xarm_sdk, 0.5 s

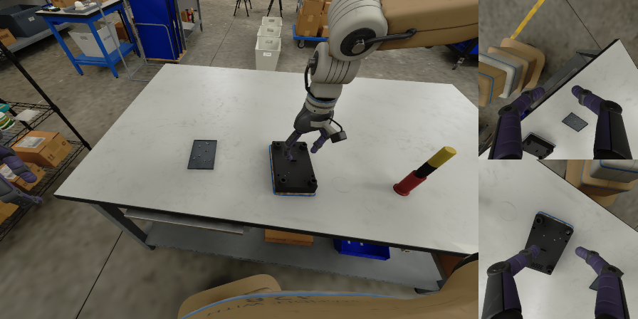R 392 -270 184, -1 -1 -100, -9 100 -1, 58, tips 0 -38 145, 0 36 146. L 371 294 276, 0 0 -100, 90 43 0, 44, tips 0 30 146, 0 -30 146. Base. Head -15 50. Camera 99 -16 574, 62 -17 -77, -26 -97 0
right.set_servo_cartesian([392.4, -270.2, 183.6, -179.5, -0.4, -175.0])
right.set_gripper_position(390)
right.move_thumb(0.0, -38.4, 144.7)
right.move_index(0.0, 36.1, 146.2)
left.set_servo_cartesian([370.6, 293.8, 276.1, -179.9, -0.2, 115.8])
left.set_gripper_position(296)
left.move_thumb(0.0, 30.2, 146.0)
left.move_index(0.0, -30.3, 146.4)
base.move(0.0, 0.0, 0.0)
head.move(-15.0, 50.0)

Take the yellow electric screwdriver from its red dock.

right.set_servo_cartesian([391.8, -277.4, 181.9, -180.0, -0.3, -175.0])
right.set_gripper_position(392)
right.move_thumb(0.0, -38.4, 144.6)
right.move_index(0.0, 36.2, 145.2)
left.set_servo_cartesian([369.9, 285.9, 278.5, -180.1, -0.6, 115.8])
left.move_thumb(0.0, 31.1, 145.9)
left.move_index(0.0, -30.3, 146.2)
base.move(-22.6, -84.1, -9.9)
head.move(-14.9, 50.0)
